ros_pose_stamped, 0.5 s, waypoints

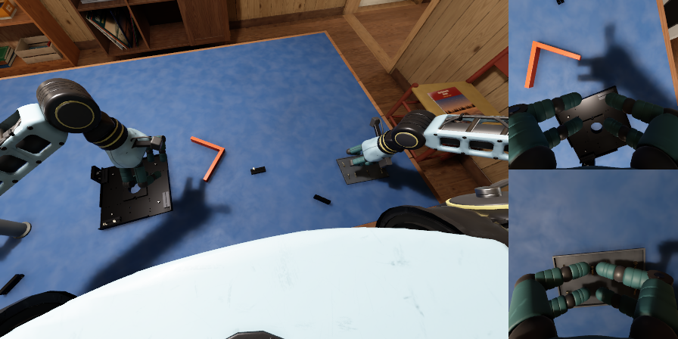R 344 -429 788, 20 -2 -98, -12 -99 0, 6, tips 19 -11 109, 19 11 109, -19 11 109, -19 -11 109. L 383 175 910, -7 -20 -98, -94 33 0, 26, tips 19 21 109, 19 -21 109, -19 -21 109, -19 21 109. Base. Camera 113 -15 1359, 43 -10 -90, -22 -97 0
right_pose: {position: {x: 0.3440, y: -0.4287, z: 0.7875}, orientation: {x: 0.993, y: -0.057, z: 0.101, w: 0.005}}
right_gripper: {position: 0.0062}
right_thumb: {thumb_x: 0.0186, thumb_y: -0.0114, thumb_z: 0.1094}
right_index: {index_x: 0.0186, index_y: 0.0110, index_z: 0.1088}
right_middle: {middle_x: -0.0186, middle_y: 0.0110, middle_z: 0.1089}
right_ring: {ring_x: -0.0186, ring_y: -0.0113, ring_z: 0.1090}
left_pose: {position: {x: 0.3830, y: 0.1748, z: 0.9099}, orientation: {x: 0.575, y: -0.811, z: 0.060, w: 0.086}}
left_gripper: {position: 0.0258}
left_thumb: {thumb_x: 0.0186, thumb_y: 0.0211, thumb_z: 0.1091}
left_index: {index_x: 0.0186, index_y: -0.0209, index_z: 0.1091}
left_middle: {middle_x: -0.0186, middle_y: -0.0210, middle_z: 0.1094}
left_ring: {ring_x: -0.0186, ring_y: 0.0211, ring_z: 0.1091}
base: {forward: 0.0000, left: 0.0000, turn_left: 0.000}

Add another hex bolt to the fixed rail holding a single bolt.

right_pose: {position: {x: 0.3649, y: -0.4307, z: 0.7592}, orientation: {x: 0.993, y: -0.064, z: 0.102, w: 0.006}}
right_gripper: {position: 0.0058}
right_thumb: {thumb_x: 0.0186, thumb_y: -0.0109, thumb_z: 0.1097}
right_index: {index_x: 0.0186, index_y: 0.0110, index_z: 0.1093}
right_middle: {middle_x: -0.0186, middle_y: 0.0110, middle_z: 0.1093}
right_ring: {ring_x: -0.0186, ring_y: -0.0115, ring_z: 0.1092}
left_pose: {position: {x: 0.3831, y: 0.1749, z: 0.9097}, orientation: {x: 0.578, y: -0.809, z: 0.062, w: 0.083}}
left_gripper: {position: 0.0254}
left_thumb: {thumb_x: 0.0186, thumb_y: 0.0211, thumb_z: 0.1090}
left_index: {index_x: 0.0186, index_y: -0.0210, index_z: 0.1090}
left_middle: {middle_x: -0.0186, middle_y: -0.0211, middle_z: 0.1093}
left_ring: {ring_x: -0.0186, ring_y: 0.0207, ring_z: 0.1089}
base: {forward: 0.0000, left: -0.0003, turn_left: 0.000}
